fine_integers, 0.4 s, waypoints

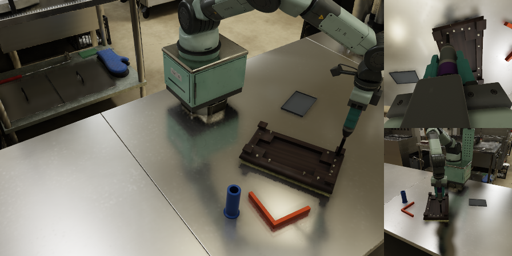R 556 136 215, -2 0 -100, 41 -91 -1, 33. Camera 972 -709 882, -63 42 -65, 56 83 0
55641,13620,21550,-30625,-6614,309,3311

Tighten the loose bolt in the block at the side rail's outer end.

55539,13558,20460,-30623,-6613,309,0
